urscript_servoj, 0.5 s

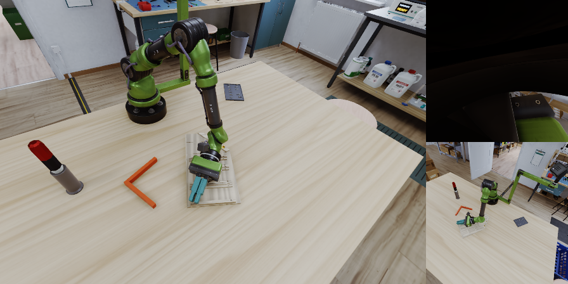R joints -18 51 -2 110 -123 78 -41, 488 -60 41, 55 -78 -30, 82 58 0, 6. Camera 703 -203 584, -50 44 -74, 59 80 8
servoj([-0.3173, 0.8821, -0.0327, 1.9277, -2.1518, 1.3646, -0.7204])
rq_move(238)

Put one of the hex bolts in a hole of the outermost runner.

servoj([-0.3200, 0.8859, -0.0316, 1.9205, -2.1473, 1.3653, -0.7246])
rq_move(255)
